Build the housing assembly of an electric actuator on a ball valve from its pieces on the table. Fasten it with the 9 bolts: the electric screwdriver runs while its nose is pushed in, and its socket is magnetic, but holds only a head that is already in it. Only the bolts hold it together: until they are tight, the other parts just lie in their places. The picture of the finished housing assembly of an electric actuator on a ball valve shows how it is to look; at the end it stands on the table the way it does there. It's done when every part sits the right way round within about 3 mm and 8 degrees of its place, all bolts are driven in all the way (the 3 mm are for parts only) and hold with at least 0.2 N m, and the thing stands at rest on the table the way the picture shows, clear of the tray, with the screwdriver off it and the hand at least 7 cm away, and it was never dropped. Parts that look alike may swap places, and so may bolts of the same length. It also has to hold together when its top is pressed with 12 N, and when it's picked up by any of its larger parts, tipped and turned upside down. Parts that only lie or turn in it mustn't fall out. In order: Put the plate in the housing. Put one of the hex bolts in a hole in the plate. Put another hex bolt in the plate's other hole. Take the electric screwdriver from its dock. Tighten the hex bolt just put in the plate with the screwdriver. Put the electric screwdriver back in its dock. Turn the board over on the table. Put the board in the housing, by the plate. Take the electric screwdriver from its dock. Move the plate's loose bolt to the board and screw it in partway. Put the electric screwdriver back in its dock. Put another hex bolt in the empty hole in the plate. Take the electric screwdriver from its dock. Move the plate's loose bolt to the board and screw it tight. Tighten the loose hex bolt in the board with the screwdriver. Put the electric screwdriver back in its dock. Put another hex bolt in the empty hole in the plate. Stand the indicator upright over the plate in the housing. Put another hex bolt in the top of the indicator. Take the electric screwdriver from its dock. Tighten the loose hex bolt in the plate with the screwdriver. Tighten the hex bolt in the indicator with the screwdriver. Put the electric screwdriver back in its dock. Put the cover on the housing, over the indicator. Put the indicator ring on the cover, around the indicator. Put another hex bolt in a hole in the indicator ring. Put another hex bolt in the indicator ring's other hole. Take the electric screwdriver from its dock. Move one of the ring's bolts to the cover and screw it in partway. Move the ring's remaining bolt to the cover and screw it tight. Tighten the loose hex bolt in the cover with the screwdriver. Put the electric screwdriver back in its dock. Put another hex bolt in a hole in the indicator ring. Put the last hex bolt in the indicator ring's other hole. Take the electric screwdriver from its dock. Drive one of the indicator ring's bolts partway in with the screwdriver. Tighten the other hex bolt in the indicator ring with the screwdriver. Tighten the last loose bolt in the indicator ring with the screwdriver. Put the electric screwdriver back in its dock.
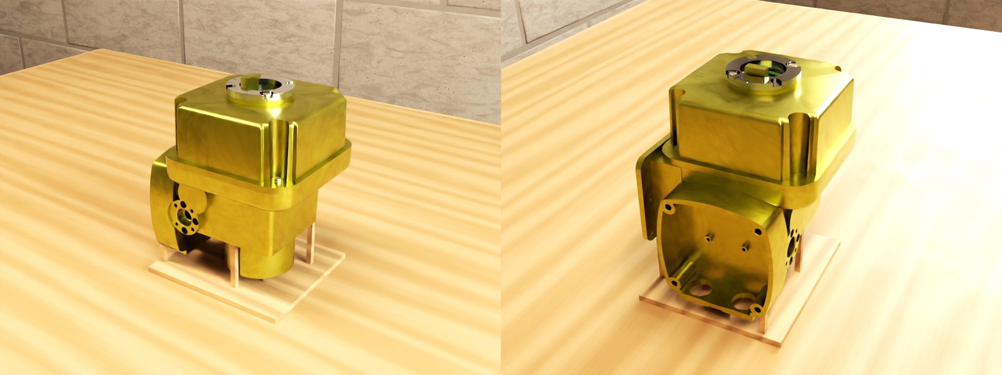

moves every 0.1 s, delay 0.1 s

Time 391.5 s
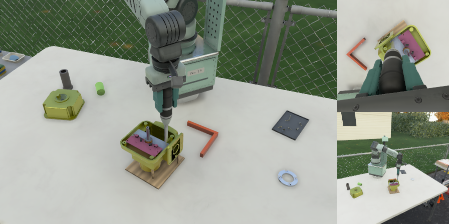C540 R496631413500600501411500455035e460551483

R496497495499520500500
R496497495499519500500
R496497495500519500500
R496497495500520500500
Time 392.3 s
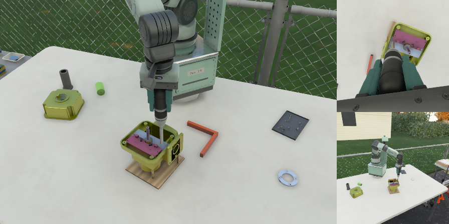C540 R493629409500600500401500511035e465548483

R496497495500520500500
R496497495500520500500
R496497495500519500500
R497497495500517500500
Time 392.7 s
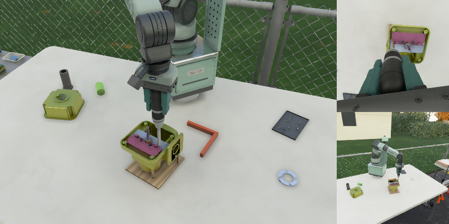C540 R491628407500600500408500538035e467548482

R497497496500516501500
R497497497500512500500
R498498498500507500500
R499499499500503500500
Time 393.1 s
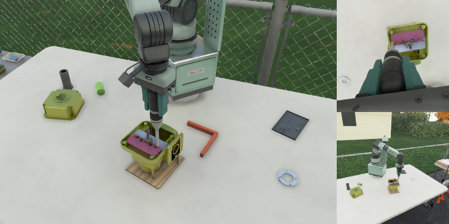C540 R490627405500600500418500557035e468547481

hold
hold
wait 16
R500500500
R500503500
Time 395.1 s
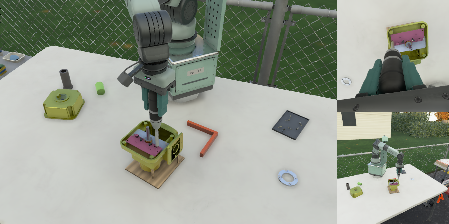C540 R489627405500600500418500558035e469547481

R499505501
R500506501
R500505500
hold
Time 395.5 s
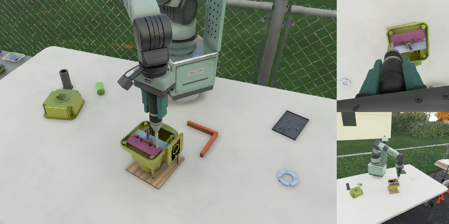C540 R489630405500600500418500558035e468548481

R500500500
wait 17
R501499499
hold
R501499499
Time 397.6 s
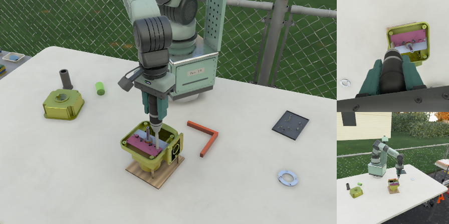C540 R489630405500600500418500558035e468548480

hold
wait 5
R500500500
hold
R500500500
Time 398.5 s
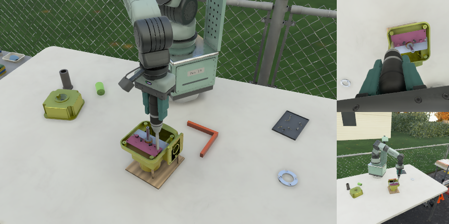C540 R490630405500600500418500558035e468548480

R500500500
hold
R500500500
R500500500
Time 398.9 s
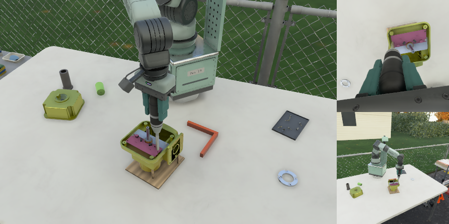C540 R490631405500600500418500558035e468548480

R500501500
hold
R500500500
R500500500
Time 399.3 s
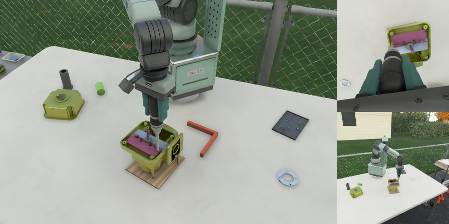C540 R490632405500600500418500558035e468549480

hold
hold
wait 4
R499500500
R499501501
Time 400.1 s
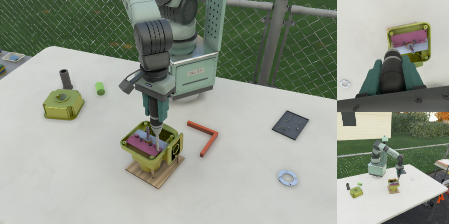C540 R490632405500600500418500558035e468549480

R499502501
hold
R500501500
R500501500
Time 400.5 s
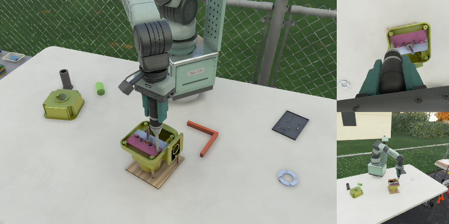C540 R489633405500600500418500558035e468549480

R500501500
R500501500
hold
R500500500
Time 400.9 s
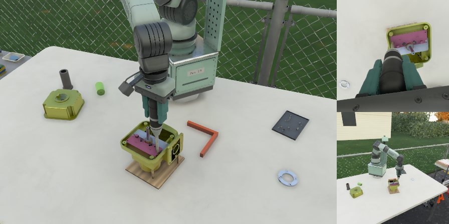C540 R489634405500600500418500558035e468549480

R500500500
hold
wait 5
R500500500
hold
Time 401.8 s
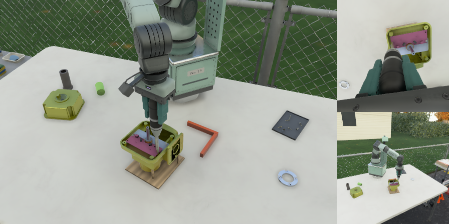C540 R489634405500600500418500558035e468549480

R500500500
R500500500
hold
R500501500
hold
R500500500
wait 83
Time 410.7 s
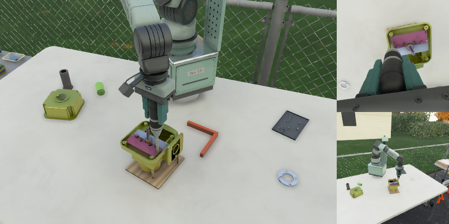C540 R489634405500600500418500558035e468549479

hold
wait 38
R500499500
R500496500
R501491500
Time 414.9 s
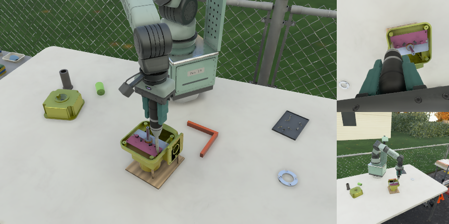C540 R489634405500600500418500558035e468549479

R501487500
R506487506
R511488515
R515490519
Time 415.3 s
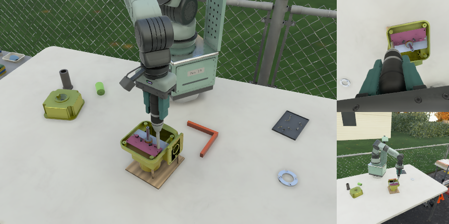C540 R491630407500600500418500558035e468548481

R513493519
R510495515
R507496510
R505497505
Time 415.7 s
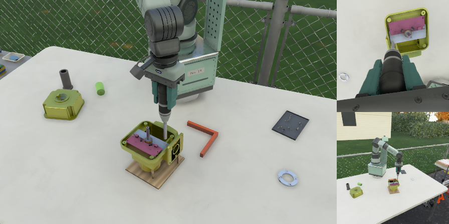C540 R496628414500600500418500558035e470542486

R502498502
hold
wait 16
R500500500
R500502499
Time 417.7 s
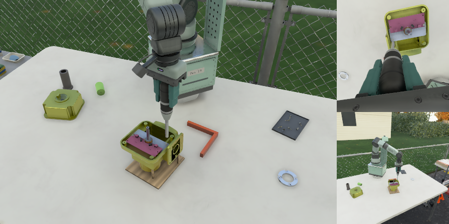C540 R497627415500600500418500558035e470541487

R499506499
R498510498
R498511498
R499509498
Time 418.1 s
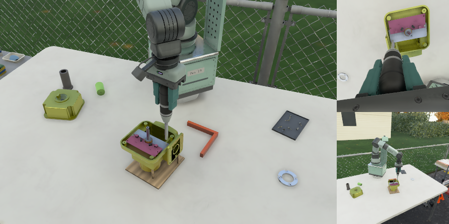C540 R496630414500600500418500558035e470542486

R500506499
R500503499
hold
R500499500
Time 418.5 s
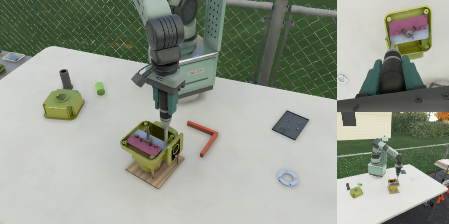C540 R496633414500600500418500558035e469544484

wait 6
R500500500
hold
R500501500
hold
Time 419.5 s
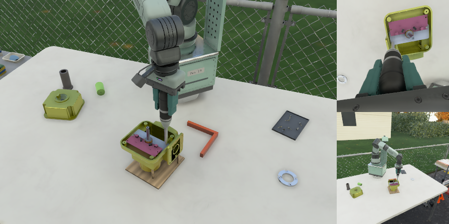C540 R496634414500600500418500558035e469544484

hold
R500501500
R500500500500499500500
R500500501500493500500
R500500501500487500500
R500500501500484500500
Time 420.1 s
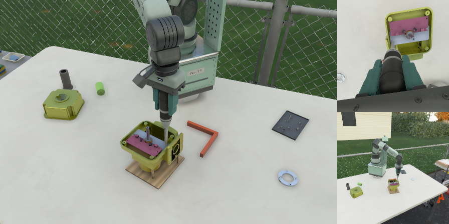C540 R496634414500600500415500552035e469544484

R500500500500484500500
R499500499500484500500
R499499499500484500500
R499499499500484500500
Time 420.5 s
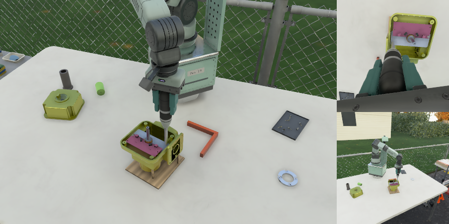C540 R496634414500600500405500531035e467545484

R500500499500485501500
R501500499500484500500
R501500499500484500500
R501499499499484500500
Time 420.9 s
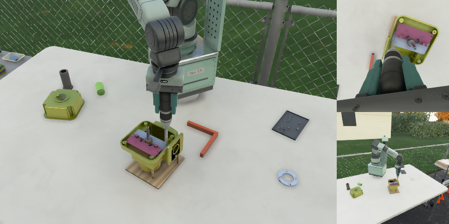C540 R496634413500600501400500508035e465547483

R501499500499485500500
R501500501499485500500
R500500501499484500500
R499500500500484500500
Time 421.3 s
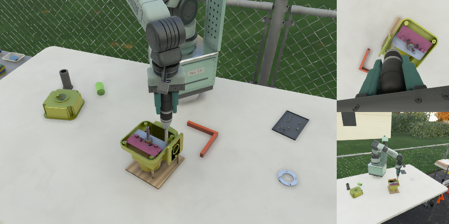C540 R497634414500600500401500486035e463549483

R499500500500484500500
R500500500500485500500
R500500499500485500500
R500500499500484500500
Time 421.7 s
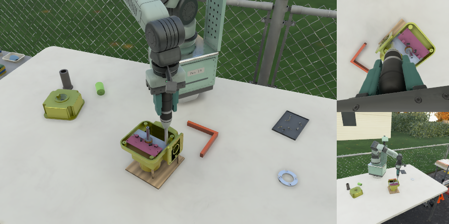C540 R496634414500600500407500464035e461551483

R500500500500486500500
R500500500499492500500
hold
hold
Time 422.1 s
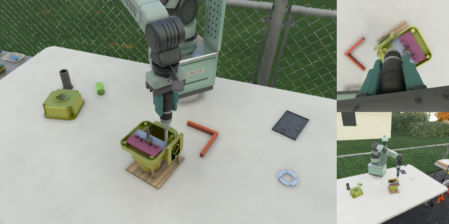C540 R496634414500600500414500449035e460552483

hold
Re507494501
hold
hold
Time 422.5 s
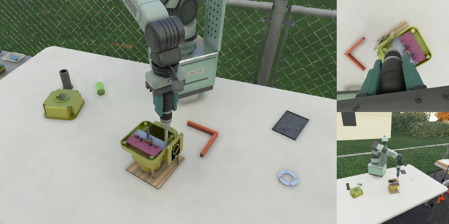C540 R496634414500600500414500449035e461551483

hold
hold
R500499499
R500498500
R500497500
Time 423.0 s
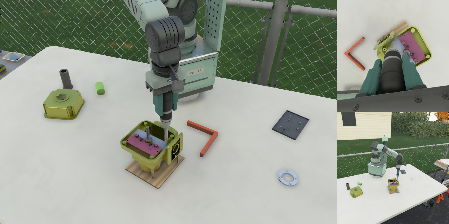C540 R496634414500600501414500449035e461551483

R500496499
R500496499
R500497499
R499497499
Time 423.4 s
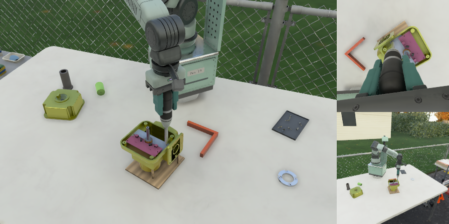C540 R496633414500600500414500449035e461550483

hold
hold
hold
hold
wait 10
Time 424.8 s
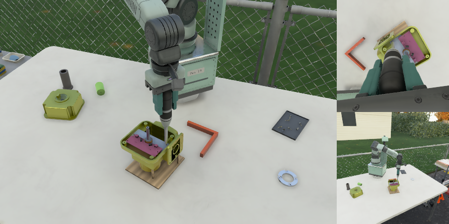C540 R496633413500600500414500449035e461550483

hold
hold
hold
hold
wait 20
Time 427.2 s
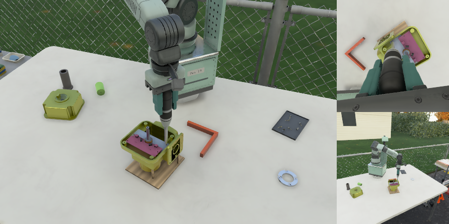C540 R496633413500600500414500449035e461550483

hold
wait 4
R500496500
R500490500499502501500
R499489499499507501500
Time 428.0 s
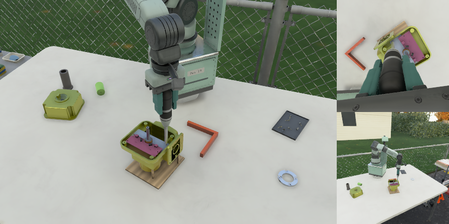C540 R496632413500600500414500449035e461550483

R498493498500513500500
R498497498501518499500
R499498498500520500500
R499498498500520500500
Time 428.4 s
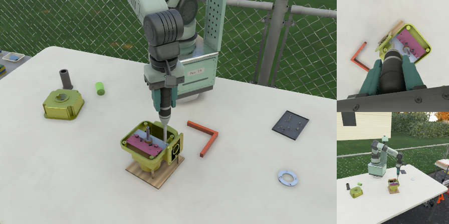C540 R495630413500600500405500468035e463548484

R498498497500520500500
R497498497500520500500
R498498497500520500500
R498498497500520500500
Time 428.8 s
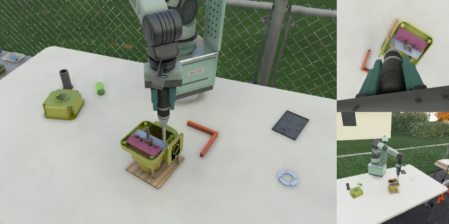C540 R495629412500600500400500497035e466546484

R498498497500520500500
R498497497500520500500
R497498497500520500500
R497498496500520500500
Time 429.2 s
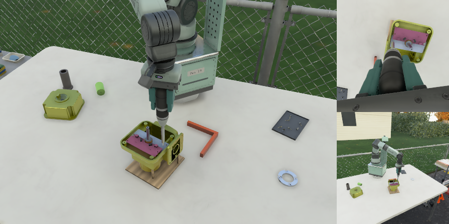C540 R494629410500600500403500525035e468545484

R497498496500520500500
R496496495500519501500
R495496494500517500500
R494496492500513500500
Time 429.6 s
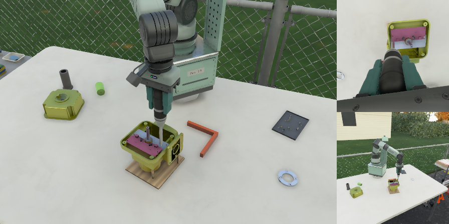C540 R492628408500600500414499552035e470544483

R493497491
R494497492
R496498496500499500500
hold
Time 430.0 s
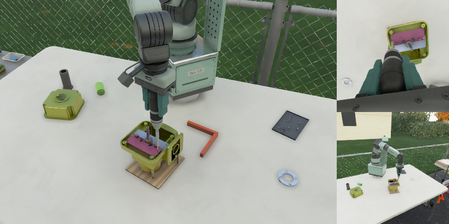C540 R490627405500600501419500558035e471546481

hold
hold
hold
hold
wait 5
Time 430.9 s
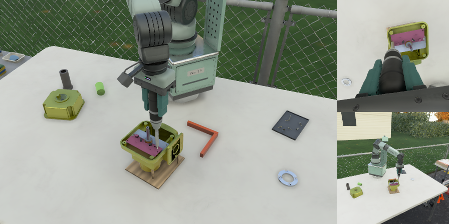C540 R490627405500600500418500558035e470546481

hold
hold
hold
hold
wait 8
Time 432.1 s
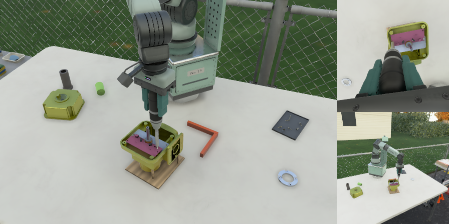C540 R490627405500600500418500558035e470546481

hold
hold
hold
hold
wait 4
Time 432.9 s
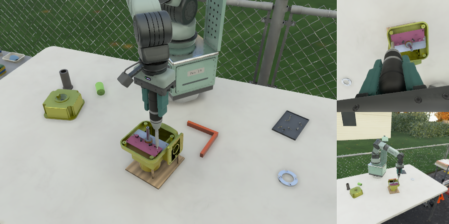C540 R490627405500600500418500558035e470546481

hold
hold
hold
hold
hold
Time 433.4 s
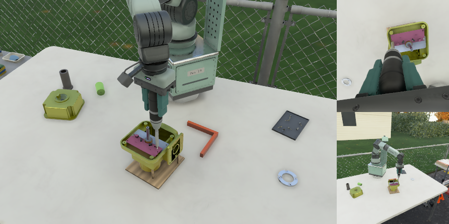C540 R490627405500600500418500558035e470546481

hold
hold
hold
hold
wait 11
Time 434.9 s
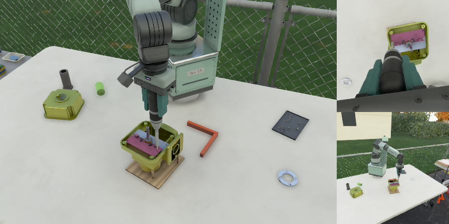C540 R490627405500600500418500558035e470546481

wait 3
R500502500
R500505499
R500506500
R500505500
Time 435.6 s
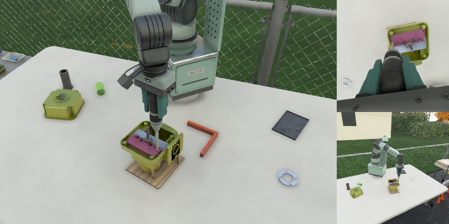C540 R490629405500600500419500558035e470546481

R500503500
hold
hold
R501499500
hold
